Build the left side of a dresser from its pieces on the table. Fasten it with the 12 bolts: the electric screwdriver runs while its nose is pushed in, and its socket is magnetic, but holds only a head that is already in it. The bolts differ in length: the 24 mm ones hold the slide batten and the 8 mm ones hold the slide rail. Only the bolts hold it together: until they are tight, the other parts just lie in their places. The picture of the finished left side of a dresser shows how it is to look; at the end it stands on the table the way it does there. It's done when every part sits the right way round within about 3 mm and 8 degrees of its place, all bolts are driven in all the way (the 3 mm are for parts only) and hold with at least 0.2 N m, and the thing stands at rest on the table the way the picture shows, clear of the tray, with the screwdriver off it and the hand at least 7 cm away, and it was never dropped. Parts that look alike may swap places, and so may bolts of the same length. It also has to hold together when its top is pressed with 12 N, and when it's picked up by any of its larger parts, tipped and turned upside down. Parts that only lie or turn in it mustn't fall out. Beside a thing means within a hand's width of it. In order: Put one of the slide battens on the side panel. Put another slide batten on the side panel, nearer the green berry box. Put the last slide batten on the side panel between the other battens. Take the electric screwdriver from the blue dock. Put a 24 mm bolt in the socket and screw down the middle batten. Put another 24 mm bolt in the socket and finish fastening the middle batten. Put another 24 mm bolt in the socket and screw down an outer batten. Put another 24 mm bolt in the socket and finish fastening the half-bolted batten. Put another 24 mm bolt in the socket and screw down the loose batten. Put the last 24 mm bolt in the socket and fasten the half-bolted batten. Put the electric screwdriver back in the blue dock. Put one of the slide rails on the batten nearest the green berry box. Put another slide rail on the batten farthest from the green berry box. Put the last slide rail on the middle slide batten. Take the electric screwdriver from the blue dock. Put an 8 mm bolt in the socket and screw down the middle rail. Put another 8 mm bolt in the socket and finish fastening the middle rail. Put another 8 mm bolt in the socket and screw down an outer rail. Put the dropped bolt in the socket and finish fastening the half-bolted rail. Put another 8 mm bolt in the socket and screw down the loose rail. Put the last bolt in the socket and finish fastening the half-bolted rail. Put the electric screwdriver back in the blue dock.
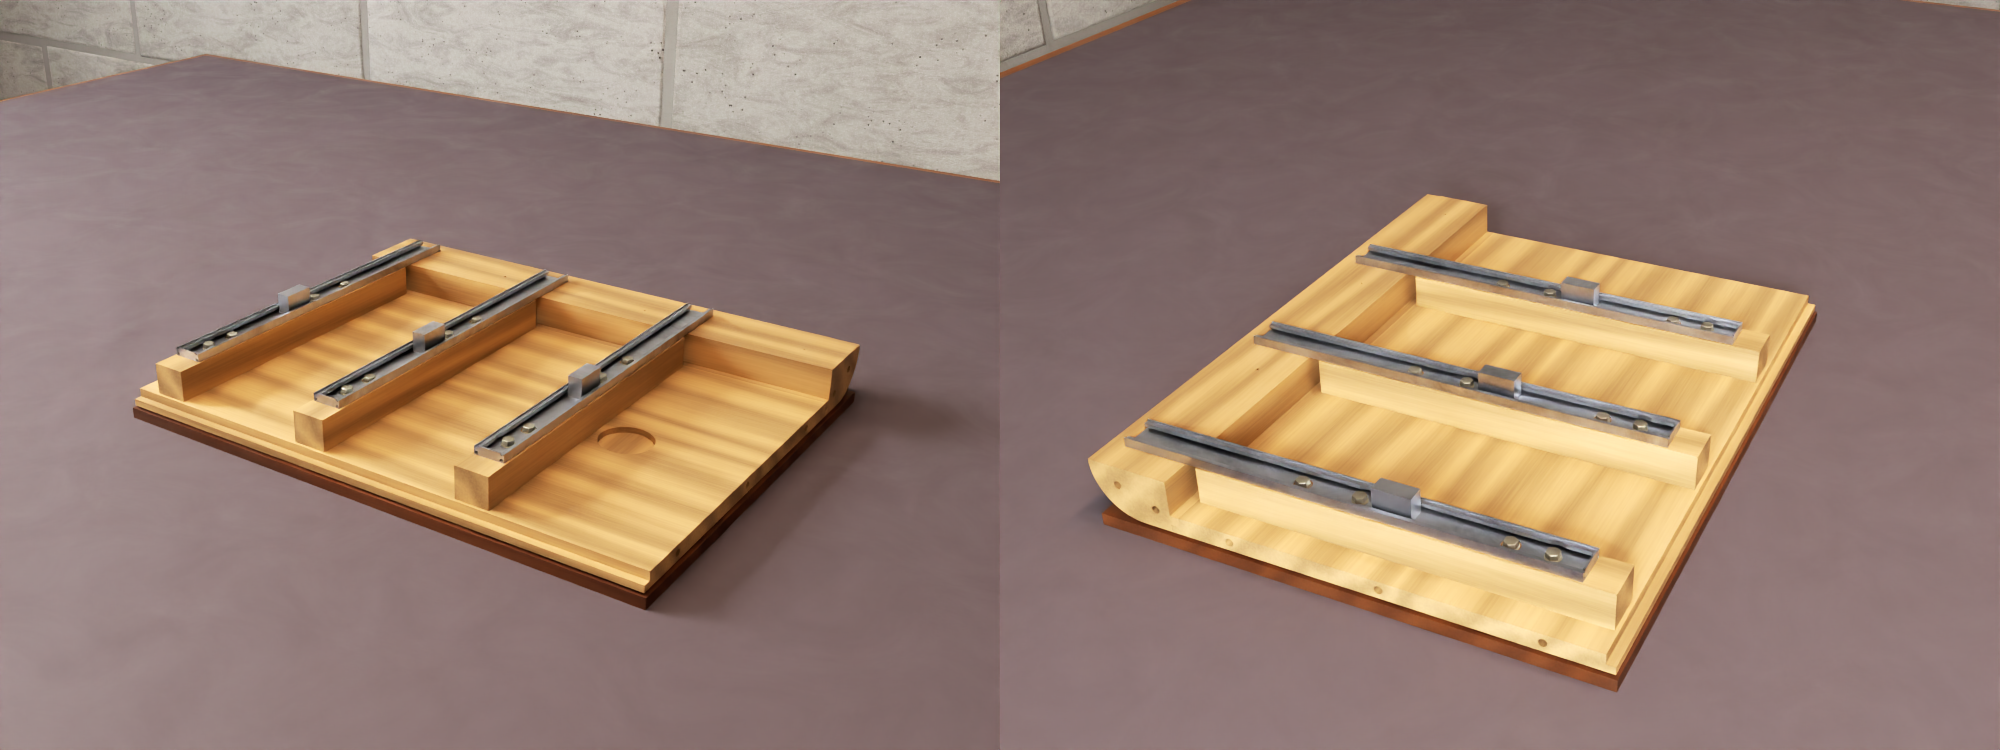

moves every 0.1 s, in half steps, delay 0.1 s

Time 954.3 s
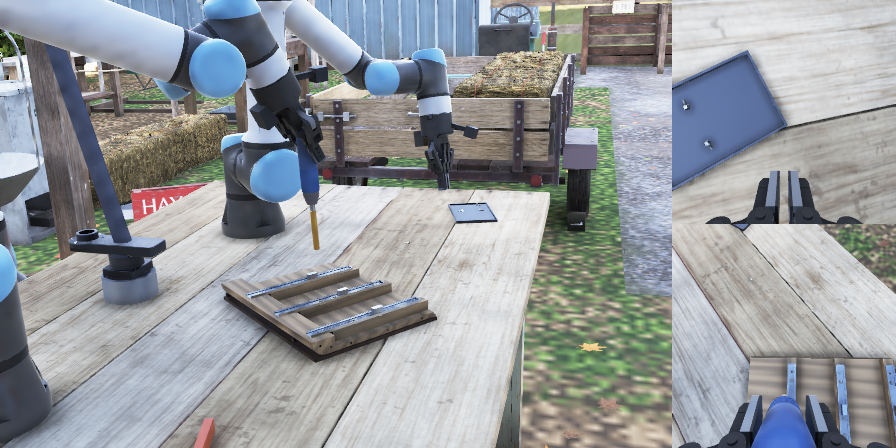C517 R481571567537588529556504417031 L557614672507598479455485412006

R489526493 L525526542521452513500
R496512500 L518520533517464511500
L514514523513474507500
L509508511508486503500
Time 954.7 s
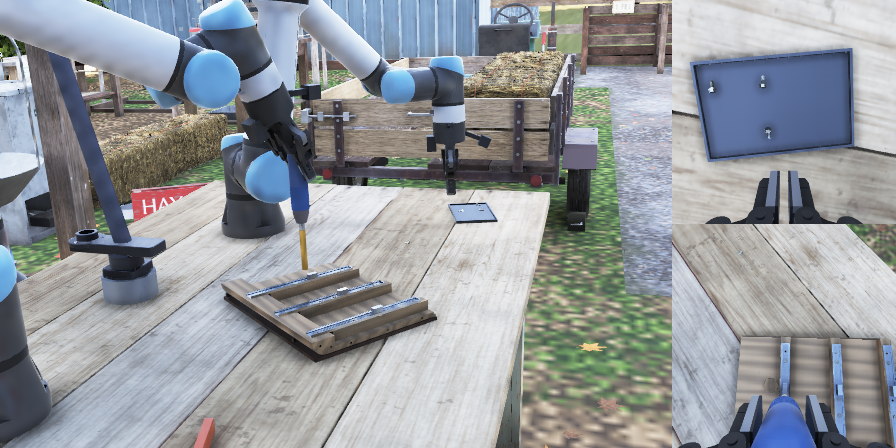C517 R478577564535591524556500417031 L562620682501600496490496401006

L504504504
hold
hold
hold
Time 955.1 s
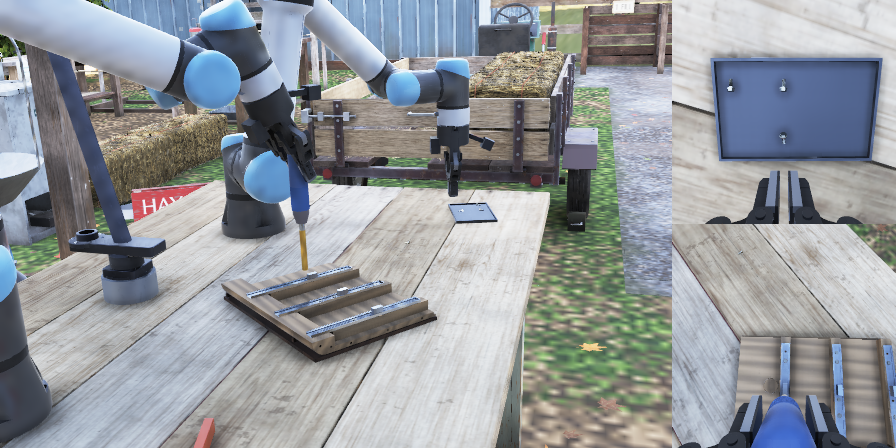C517 R478577564535591524556500417031 L563621683500600500496500400006

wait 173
L500502500500498502500
L504510500501494510500
L508520499499492520500
L510530499498490526500
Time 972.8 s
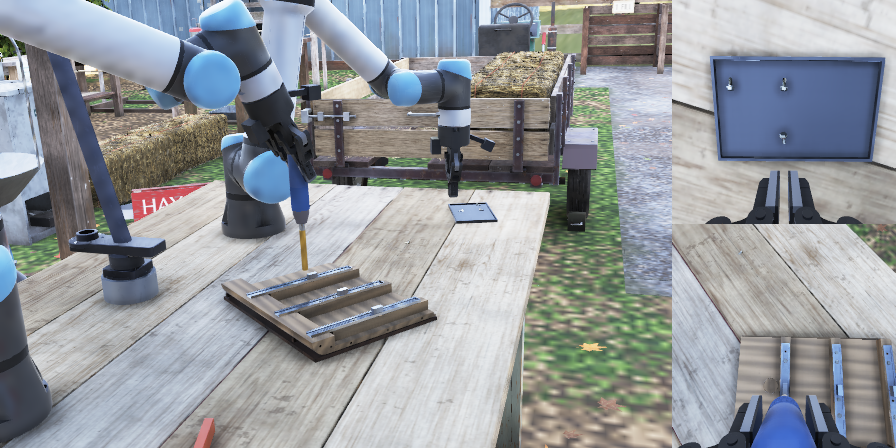C517 R478577564535591524556500417031 L563622683497600500498500400006

L512534499500488528500
L508526499499492518500
L504514500
L500508500500498500500
